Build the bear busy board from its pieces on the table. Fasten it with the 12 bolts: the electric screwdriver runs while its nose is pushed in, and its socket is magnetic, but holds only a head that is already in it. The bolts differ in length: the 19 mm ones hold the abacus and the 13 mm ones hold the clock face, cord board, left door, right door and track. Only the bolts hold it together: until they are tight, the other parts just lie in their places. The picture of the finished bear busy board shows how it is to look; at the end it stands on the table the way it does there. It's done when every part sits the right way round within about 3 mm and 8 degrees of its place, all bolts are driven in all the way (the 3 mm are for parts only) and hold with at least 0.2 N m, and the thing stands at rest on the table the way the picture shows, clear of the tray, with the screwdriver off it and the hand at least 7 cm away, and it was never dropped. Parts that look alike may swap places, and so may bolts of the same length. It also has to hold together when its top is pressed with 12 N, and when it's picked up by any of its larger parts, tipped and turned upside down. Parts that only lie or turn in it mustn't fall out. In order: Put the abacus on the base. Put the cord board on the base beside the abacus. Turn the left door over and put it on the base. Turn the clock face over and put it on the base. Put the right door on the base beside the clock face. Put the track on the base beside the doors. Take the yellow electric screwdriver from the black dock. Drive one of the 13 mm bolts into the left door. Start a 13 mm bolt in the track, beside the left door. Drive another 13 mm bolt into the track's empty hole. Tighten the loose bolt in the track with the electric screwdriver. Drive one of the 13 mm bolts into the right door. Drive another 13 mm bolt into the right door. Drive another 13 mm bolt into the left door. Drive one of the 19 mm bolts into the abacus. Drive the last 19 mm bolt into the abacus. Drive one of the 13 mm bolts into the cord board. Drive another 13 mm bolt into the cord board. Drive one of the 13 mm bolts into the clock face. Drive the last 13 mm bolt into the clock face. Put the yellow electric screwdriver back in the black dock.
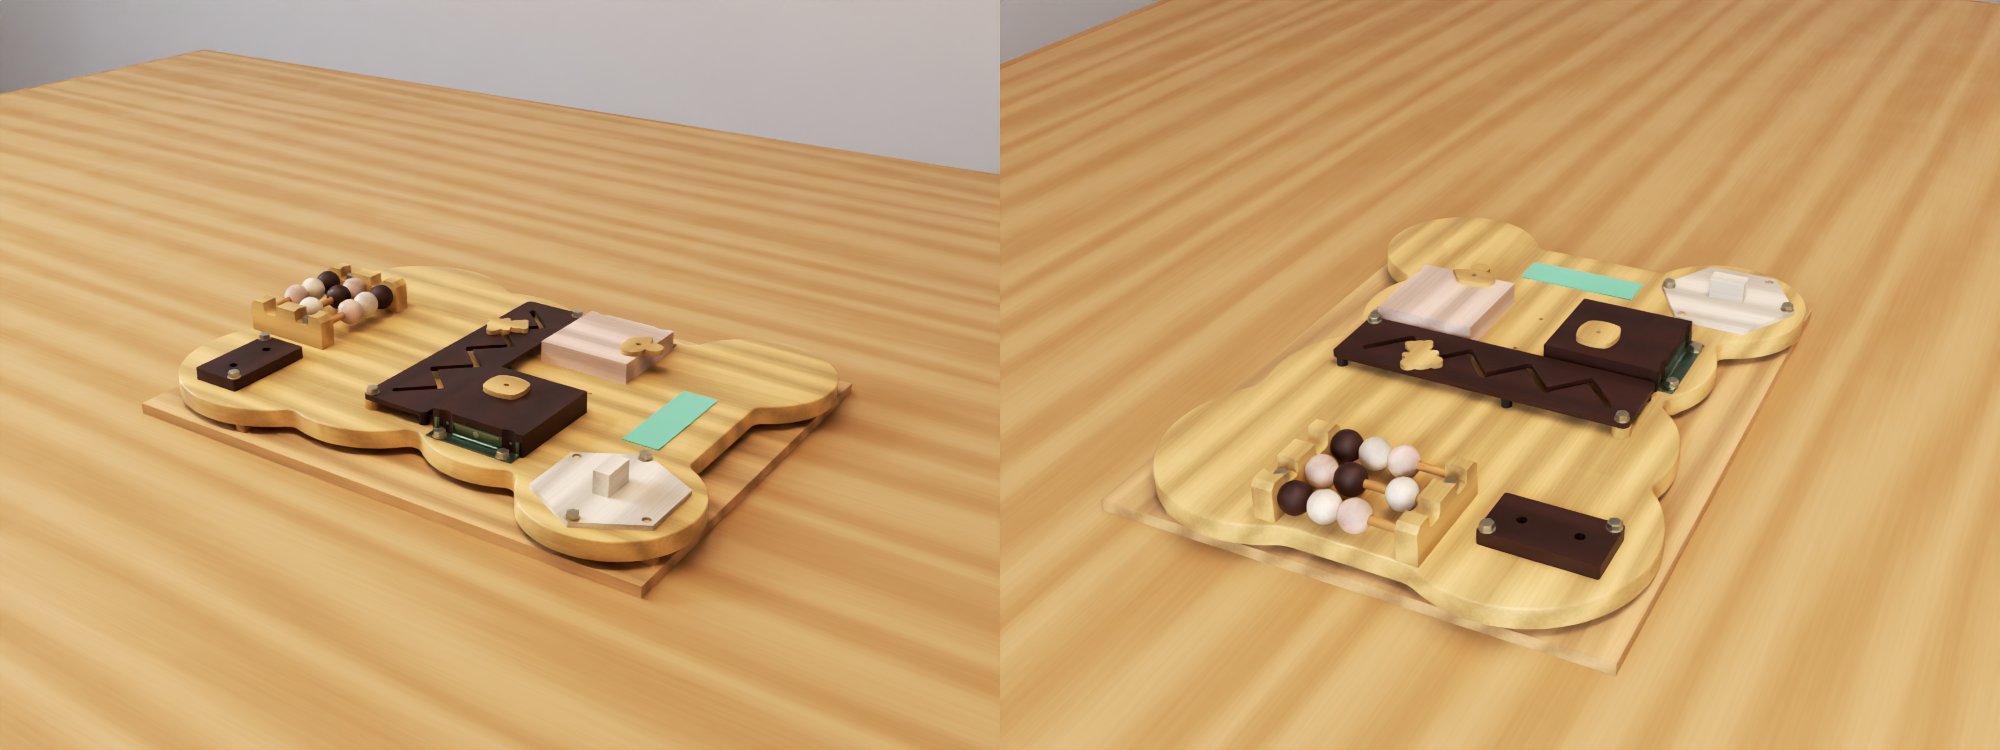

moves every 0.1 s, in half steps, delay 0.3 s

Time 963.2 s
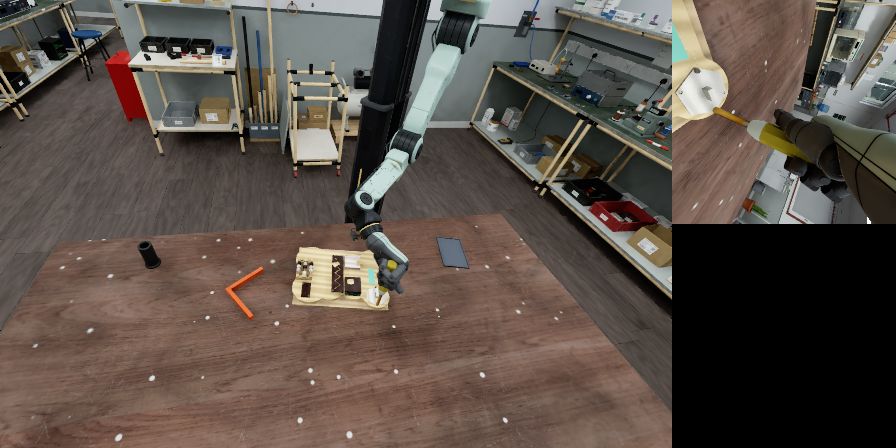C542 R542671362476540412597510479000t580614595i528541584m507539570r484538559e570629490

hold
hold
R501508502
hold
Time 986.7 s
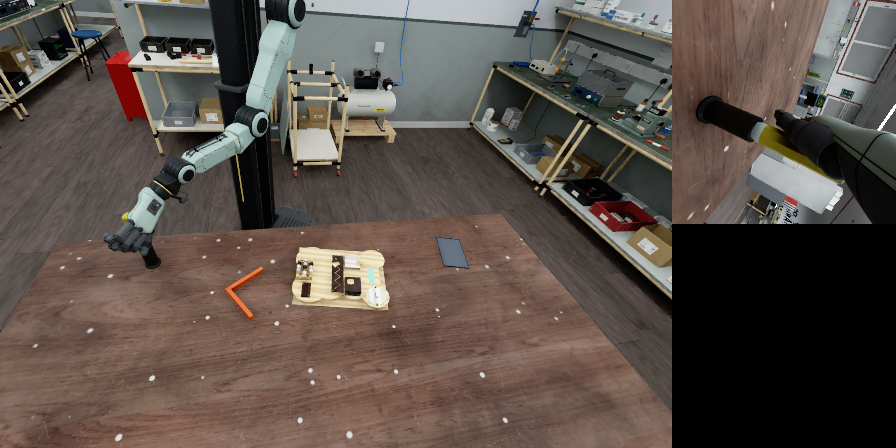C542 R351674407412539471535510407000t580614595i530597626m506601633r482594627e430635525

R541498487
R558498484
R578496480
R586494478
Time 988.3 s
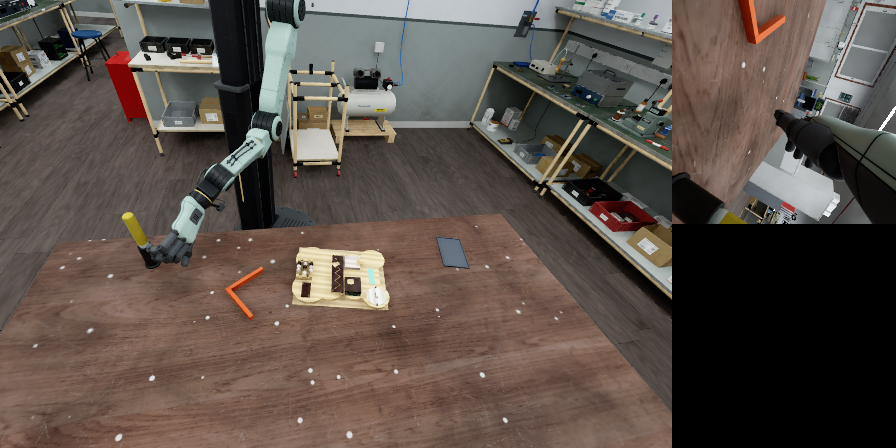C542 R383672398413539471535510407000t580614595i530597626m506601633r482595627e444637524

hold
hold
hold
hold
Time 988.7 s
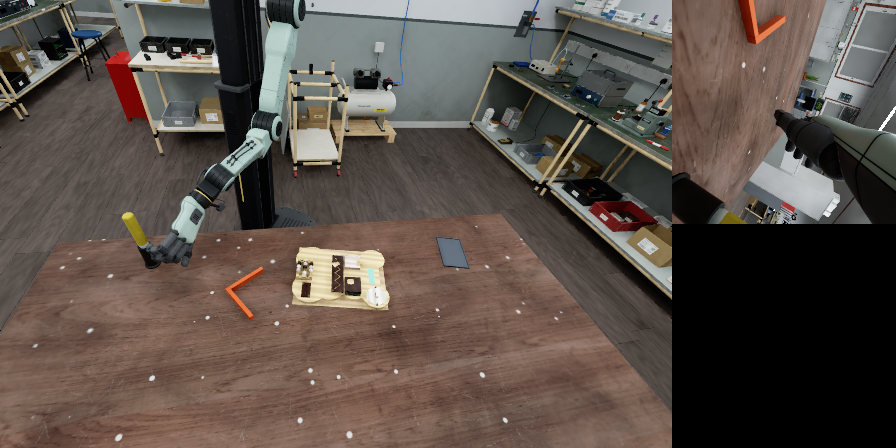C542 R383672398413539471535510407000t580614595i530597626m506601633r482595627e444637524

done
